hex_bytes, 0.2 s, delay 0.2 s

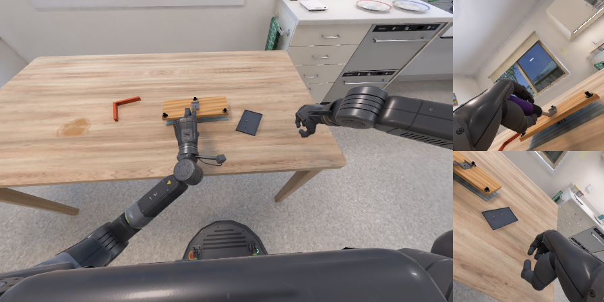R 260 418 352, 0 100 0, -6 0 100, 2, tips 18 34 107, 18 60 108, 7 43 74, -10 40 66, -21 39 60. L -127 432 412, -13 51 85, 6 86 -50, 22, tips 15 -26 124, 24 -62 125, 6 -65 124, -10 -43 56, -22 -42 50. Base. Head -3 53. Camera 561, 0 84 54, 100 0 0

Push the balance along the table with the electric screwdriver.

800800800800800800F8A8008008008008008008008008008008008008008008008017F0832800800800ECB800800800800800800800800800800800800800800800800800800800800
